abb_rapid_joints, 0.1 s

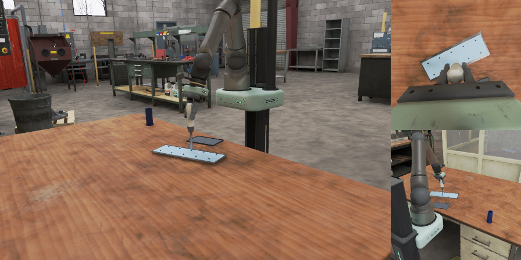R joints -42 40 -15 100 -2 24 34, 574 268 920, 34 -1 -94, -1 -100 1, 30. Torso joints 556. Base. Camera 1337 1317 1209, -58 -77 -26, -79 61 -3
MoveAbsJ [-42.1,40.0,-15.5,100.3,-1.8,23.7,33.6], vmax, fine, tool0;
g_MoveTo 29.5;
Set_torso [556.4];
Set_base [0.0,0.0,0.0];

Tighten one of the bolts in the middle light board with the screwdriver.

MoveAbsJ [-41.9,40.5,-15.2,100.4,-1.6,23.3,33.5], vmax, fine, tool0;
g_MoveTo 0.0;
